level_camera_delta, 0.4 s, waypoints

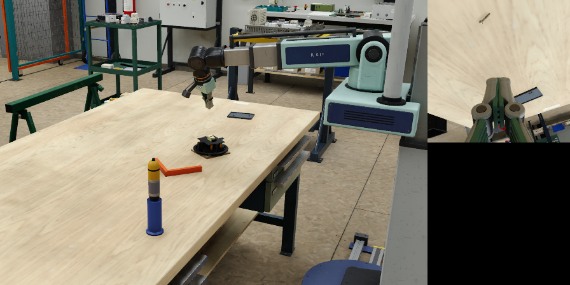R -6 585 2084, 19 89 42, -71 -17 68, 0. Base. Camera 1488, 1 34 94, 100 -2 0

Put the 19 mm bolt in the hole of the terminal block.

R497500490505481498500
